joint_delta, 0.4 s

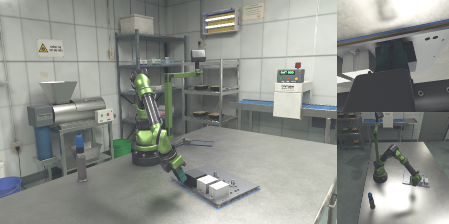R joints 52 34 18 106 3 64 38, 353 -148 815, 10 47 -88, -97 24 2, 6. Camera 948 -901 1259, -65 74 -18, 75 66 -2

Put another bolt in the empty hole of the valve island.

R492517501513520458507494
